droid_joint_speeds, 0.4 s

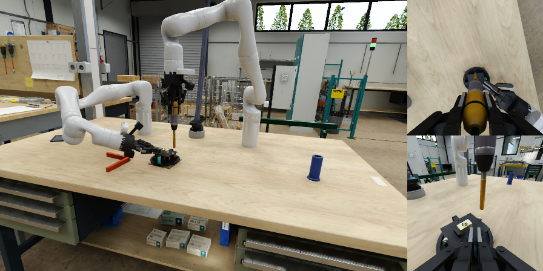R joints -22 95 -76 70 17 74 101, 473 -40 74, -56 75 -34, 80 60 0, 4. L joints 33 27 -9 83 4 71 68, 440 30 249, 0 0 -100, 94 -34 0, 30. Camera 1278 377 410, -93 -24 -29, -26 96 3

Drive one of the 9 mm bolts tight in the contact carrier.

[0.00, 0.00, 0.00, 0.00, 0.00, 0.00, 0.00, 0.92, 0.02, 0.05, 0.00, 0.03, 0.01, -0.08, -0.03, 0.76]
